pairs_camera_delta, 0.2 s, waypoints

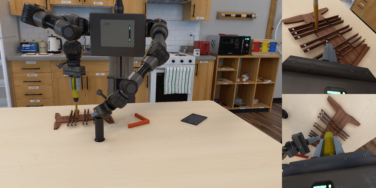R -346 -29 1249, -1 96 27, -90 -12 41, 29. L -258 114 1294, -71 42 56, 52 -22 83, 0. Base. Camera 503, 2 -96 -27

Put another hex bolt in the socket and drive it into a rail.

R: position x=+1 y=+1 z=+0 rotation rx=+0.0 ry=+0.0 rz=+0.1 grip=-29 | L: position x=+0 y=+0 z=+0 | base forward=+0 left=+0 turn_left=+0.0
